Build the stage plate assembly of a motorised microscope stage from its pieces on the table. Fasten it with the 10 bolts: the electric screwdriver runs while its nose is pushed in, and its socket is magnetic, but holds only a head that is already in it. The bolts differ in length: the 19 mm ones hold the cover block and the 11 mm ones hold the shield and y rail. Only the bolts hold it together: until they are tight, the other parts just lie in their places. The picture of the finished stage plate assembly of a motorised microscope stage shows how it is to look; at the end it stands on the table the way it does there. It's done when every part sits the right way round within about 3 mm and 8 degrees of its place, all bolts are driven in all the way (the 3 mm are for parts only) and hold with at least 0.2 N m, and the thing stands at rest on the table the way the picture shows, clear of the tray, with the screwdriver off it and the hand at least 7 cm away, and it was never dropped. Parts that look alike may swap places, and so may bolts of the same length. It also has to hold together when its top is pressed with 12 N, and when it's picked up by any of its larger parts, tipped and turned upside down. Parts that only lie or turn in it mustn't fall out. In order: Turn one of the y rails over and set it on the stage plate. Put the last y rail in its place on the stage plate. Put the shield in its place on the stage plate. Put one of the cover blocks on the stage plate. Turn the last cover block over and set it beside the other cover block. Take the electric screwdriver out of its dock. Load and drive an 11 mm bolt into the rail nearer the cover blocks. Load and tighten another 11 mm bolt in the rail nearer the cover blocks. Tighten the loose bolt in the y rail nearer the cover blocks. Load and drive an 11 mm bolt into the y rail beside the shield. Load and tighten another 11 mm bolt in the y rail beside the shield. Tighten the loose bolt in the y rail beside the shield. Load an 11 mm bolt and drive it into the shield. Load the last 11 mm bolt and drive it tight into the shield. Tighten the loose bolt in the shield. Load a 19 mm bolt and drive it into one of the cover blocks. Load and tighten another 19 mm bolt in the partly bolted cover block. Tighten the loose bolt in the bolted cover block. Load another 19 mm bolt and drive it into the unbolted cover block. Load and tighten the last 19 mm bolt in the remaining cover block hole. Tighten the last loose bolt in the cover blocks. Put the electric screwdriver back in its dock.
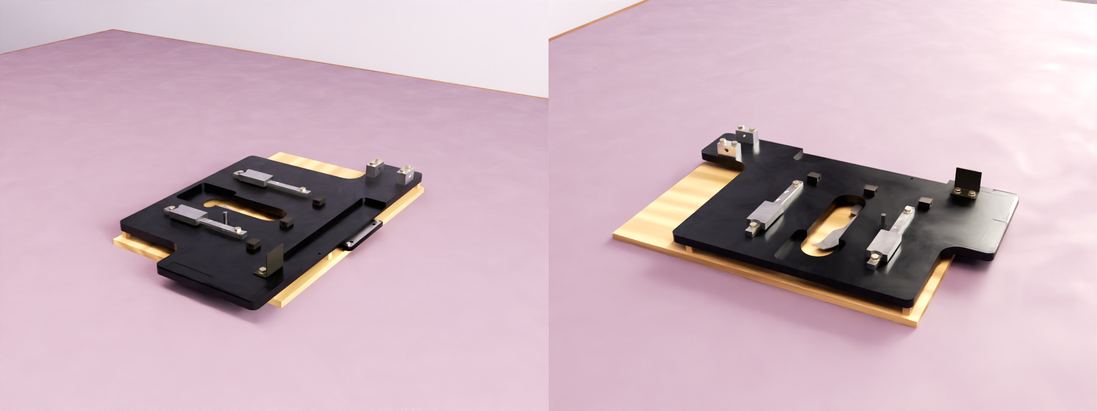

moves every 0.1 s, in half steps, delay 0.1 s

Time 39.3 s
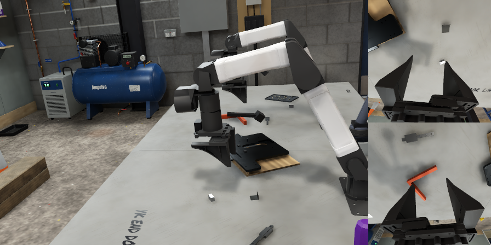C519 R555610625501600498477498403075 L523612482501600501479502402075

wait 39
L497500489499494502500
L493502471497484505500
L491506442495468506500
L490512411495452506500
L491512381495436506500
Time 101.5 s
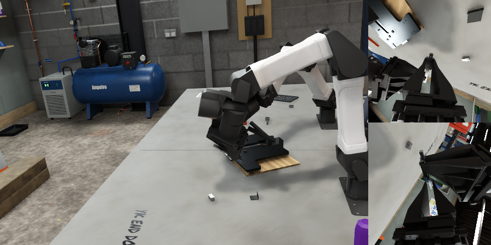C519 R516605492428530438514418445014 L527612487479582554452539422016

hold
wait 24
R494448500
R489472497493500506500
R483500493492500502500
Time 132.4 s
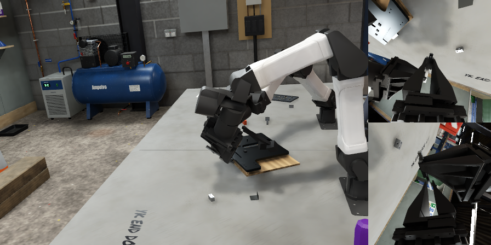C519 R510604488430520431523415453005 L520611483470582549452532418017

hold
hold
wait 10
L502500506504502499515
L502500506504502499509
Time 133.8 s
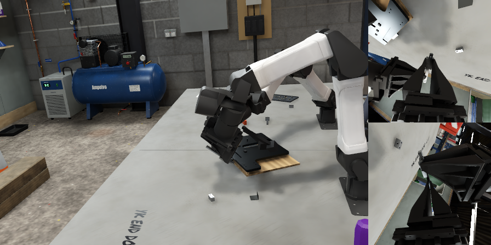C519 R510604488430520431523415452003 L520611483470582549452532418016

hold
hold
hold
hold
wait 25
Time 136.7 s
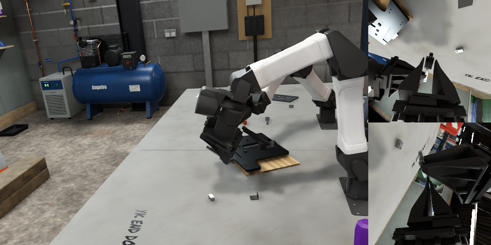C519 R510604488430520431523415452003 L520611483470582549452532418025

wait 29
L504484499502502501500
L505460488504502505500
L508444479
L513432473502504508500
L513428473
L515434481
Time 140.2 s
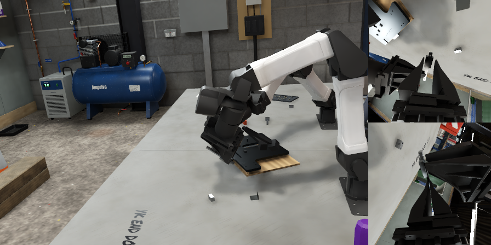C519 R510605488430520431523415452003 L521609481470582549453532418025

L516450491
hold
hold
hold
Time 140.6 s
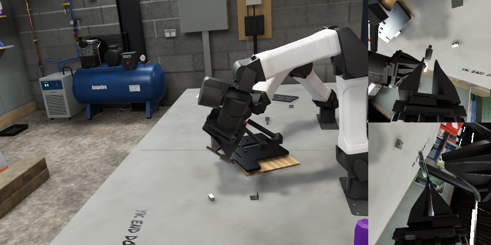C519 R510605488430520431523415452003 L522604478469581549451530418025

hold
R499498502
hold
hold
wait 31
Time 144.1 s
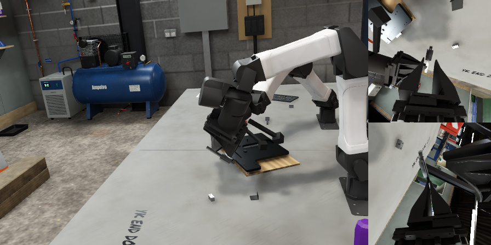C519 R510605488431520431523415452003 L523604478470582549451531418025

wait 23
L499478502504502505500
hold
hold
hold
hold
hold
hold
hold
hold
hold
hold
hold
hold
hold
R506490505506500505500 L499482502
R519480509515498514500 L498488501
R537476518530494524500 L496492501501500504500
R556476533551490537500
R573464541565486549500
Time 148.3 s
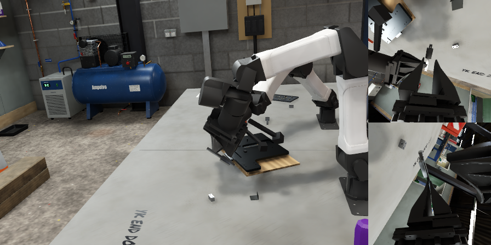C519 R511607489431522431525418449003 L523604478470582549451531418025

R583450546575480561500
R586448556583474567500
R583462569590472569500
R580480585595470567500
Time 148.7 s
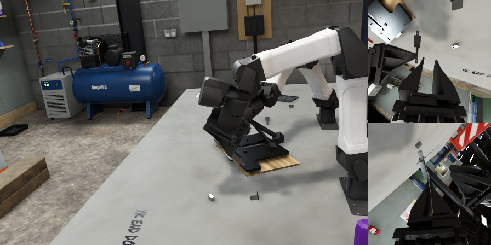C519 R522606494431529433543442431003 L523604478470582549451531418025

R577498596599470566500
R576508598601468564500
R572510593603464563500
R565506578601462564500 L501494510502506501512
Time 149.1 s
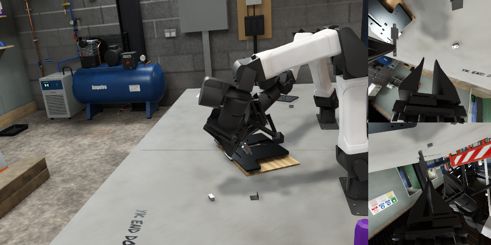C519 R534605504432536436563486424003 L523604478470582549451531418025

R557502564601458564500 L509498529505514496500
R549500552599456564500 L523496556506526492500
R544500543598456562500 L541488586507540488500
R544502535600454562500 L561478611510554484500
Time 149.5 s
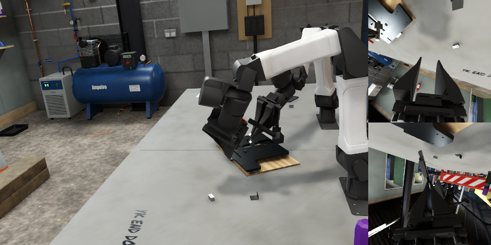C519 R543607512433544441574532441003 L524604479471582550450531419037

R542500529599452560500 L579466623511564482500
R542496523599452560500 L596458619512566478500
R542490521597450559500 L609456611511568476500
R539486518593452558500 L614460599509564474500
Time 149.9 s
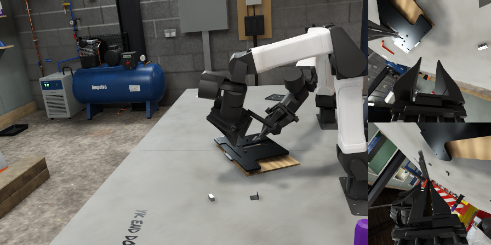C519 R550610513434551445570567477003 L531601495489582557433536435037

R538482516588452555500 L614464587509560474500
R534480515580456551500 L603474571508550479500
R531478514572462545500 L589488559507536483500
R524476511562468540500 L568502546507522489500
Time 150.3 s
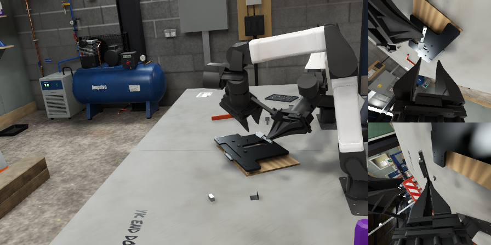C519 R556612513434556451554582520003 L546596509513580559421544457037

R520474511550474533500 L547514538
R516476512540478528500 L533522528505506496500
R510478514532484522500 L520518523
R508480514 L507508523
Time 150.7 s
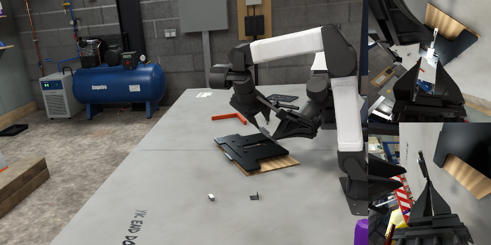C519 R559611512432558454538580546003 L554598514524579557420549466037

hold
hold
hold
hold
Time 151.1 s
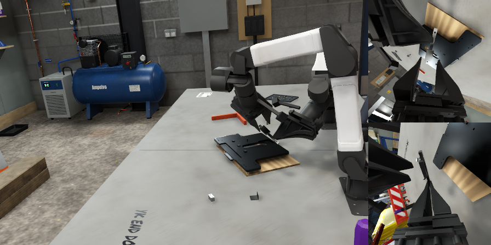C519 R560611513432558456532578554003 L554600516523579557419548466037

hold
R505482511504500505500
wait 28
L511498507
L512502511504500501500
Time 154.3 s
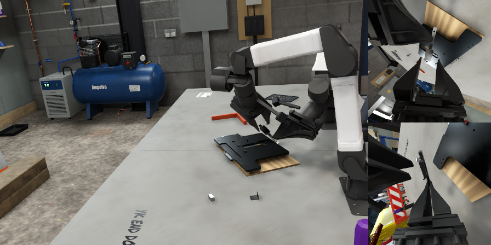C519 R560611513432559456531578555003 L554600516523579557419548466037

L515508514
L516510520506500500500
L516512520
L515510521507500502500
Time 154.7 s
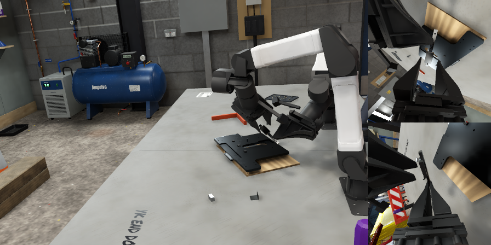C519 R560611513432559456531578555003 L556602517524579557419549467037

L510506520
L508502519
L505500517
L506498513
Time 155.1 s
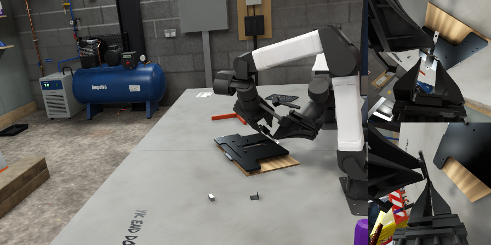C519 R560611513432559456531578555003 L557604518524578557419549467037

hold
hold
hold
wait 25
L508492506504500501476
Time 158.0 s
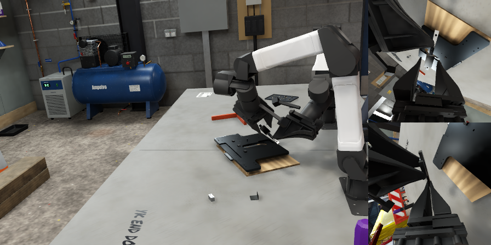C519 R560611513432559456531578555003 L556605519523578558419548467037

hold
hold
L506494505504500501495
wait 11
R503480510502500506514
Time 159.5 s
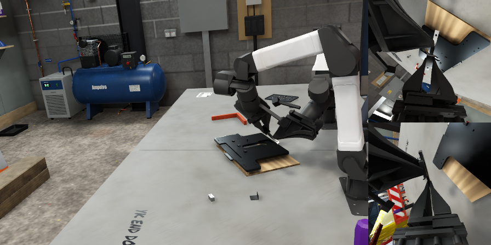C519 R560611513432559456531577555003 L556605519523578558419548467017

R503480510502500506511
hold
hold
hold
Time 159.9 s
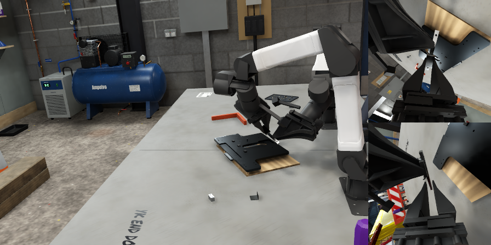C519 R560611513432559456531577555014 L556605519523578558419548467017

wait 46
L506492505
hold
hold
hold
hold
hold
hold
hold
hold
hold
hold
hold
hold
hold
hold
hold
hold
hold
hold
hold
R504486507501500504500 L506494505
R504492505502500501500
L505494503
R504492507 L504494501502500501500
R517482516502502501500 L502496480500506508500
R528472531502504499521 L501496454498512520500
R528464558498514494500 L499492421496524535500
R516462589492528488500 L500486389492534548500
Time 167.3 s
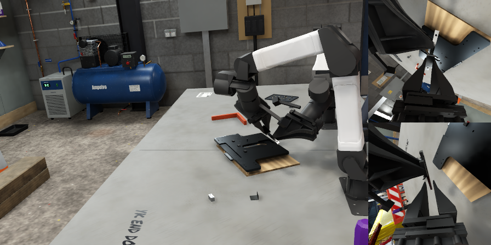C519 R560611513432559457531577556027 L556605519523578558418548468017

R487470610480544477500 L502482360487546562500
R458488623471560467500 L507482341483558570500
R441512643466572458500 L518486332476570572500
R439530656465582452500 L530492328467580571500
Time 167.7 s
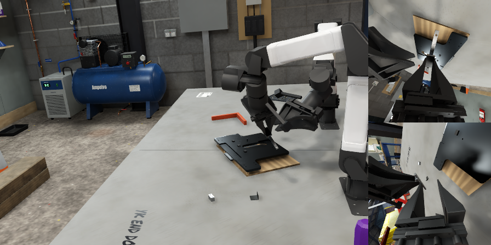C519 R560604522430559460541579546035 L555602504510583555406526478017

R454532658460586449500 L537498338461588566500
R470522655455588453500 L538504361455594559500
R482510649449592457500 L509504420454598547500
R491502643447594462500 L471502488455600537500
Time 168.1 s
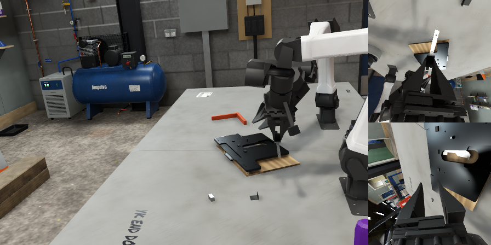C519 R550611545431570479568572515035 L558599483495590543401492506017

R499504636447598464500 L442508549459592523500
R510508629448598466500 L428514595462582513500
R522510623448600467500 L426516621469568514500
R536508619451600469500 L432520635475558516500
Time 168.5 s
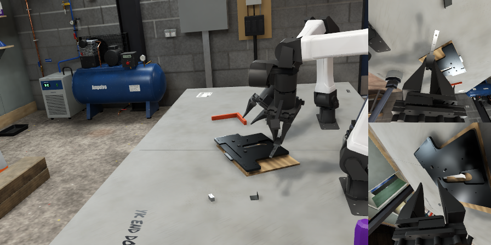C519 R546614567437577494575559470035 L556602485502596527414488549017

R542504613450602471500 L449526643478552517500
R544498604451602475500 L464530644480548518500
R547496592451604477500 L481532646482544518500
R551500585452604481500 L493532644485540519500
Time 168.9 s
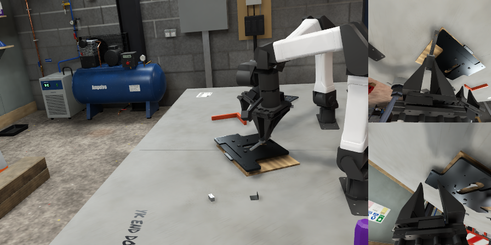C519 R550617585448585506558540429035 L551607504506599514432494573017

R561510578456606480500 L505534641487536519500
R573520574458608477500 L514538638489534520500
R573522570460608477500 L524542629491532517500
R575524563460608479500 L529546617493528517500
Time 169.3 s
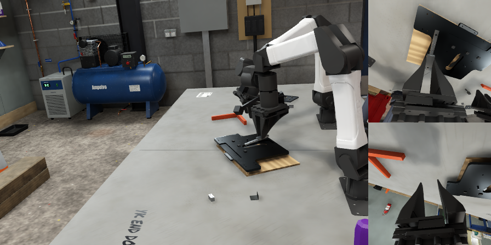C519 R555619599460591512521522405035 L554613524503600505451497587017

R576524557462610478500 L528556588492520515500
R571520550463610480500 L521566556493512512500
R567512542466610483500 L509566531495506510500
R562506538466612485500 L500562513
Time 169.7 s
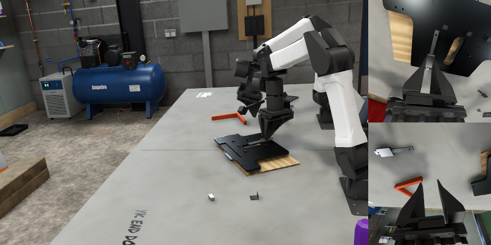C519 R563623610475596514474507404035 L560621537500600500464500593017

R560504534468612485500 L496556499
R557500531468612485500 L493546496
R552498528468612485500
R549498525471610486500 L492522500
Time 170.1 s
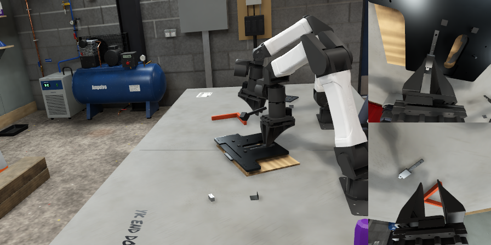C519 R569624618487598511432499427035 L561627539498600499466501594017

R548498521473604485500
R547498517475598487500
R541496511477588486500
R535494506480578489500
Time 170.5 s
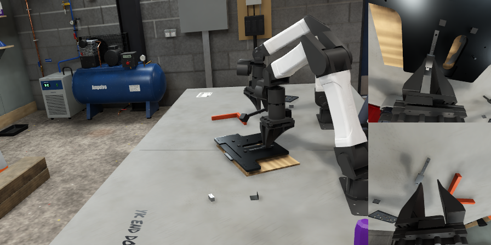C519 R574625624496600504406498467035 L561628539498600500466499594017

R528492502483564491500
R524492497485552492500
R520494496488542493500
R517496493490532495500
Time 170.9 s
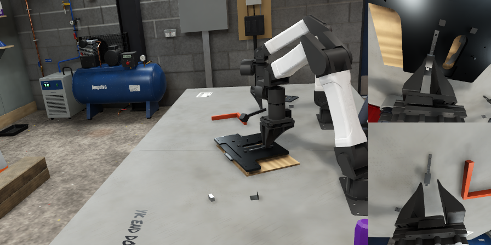C519 R578625627501600498400501497035 L561628539498600500466499594017

R514498492
hold
hold
hold
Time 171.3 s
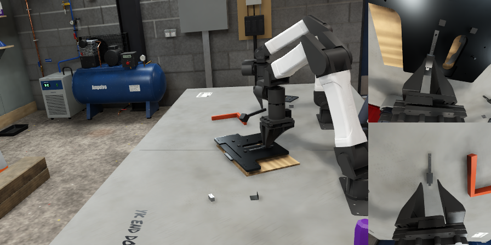C519 R579625627503600496400503508035 L561628539498600500466499594017

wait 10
R510496493
hold
hold
hold
hold
hold
R510496493496504499500
hold
hold
hold
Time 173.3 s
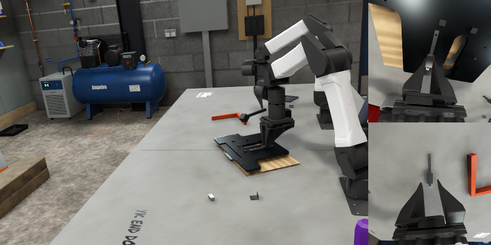C519 R579625627503600495401503510035 L561628539498600500466499594017

hold
hold
hold
hold
hold
R510496491496504499500
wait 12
L499510496499496502500
L504498501504498501500
L509490503510498499500
L512490505512498498500
hold
L512488505513498500500
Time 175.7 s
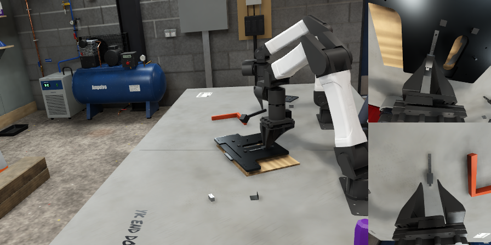C519 R579625627503600495401503510035 L561628539498600501465498594017

hold
hold
hold
hold
